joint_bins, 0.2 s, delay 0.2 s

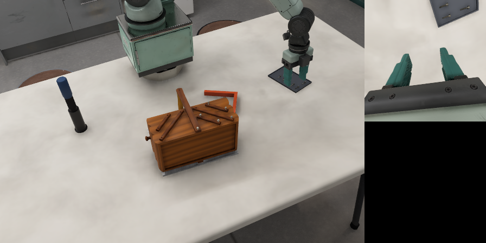R joints -47 60 -6 76 5 41 38, 444 376 103, 8 1 -100, -4 100 1, 56. Camera 1240 -337 920, -67 22 -70, 39 92 -8

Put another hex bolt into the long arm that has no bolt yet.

125 152 134 85 126 153 120 151
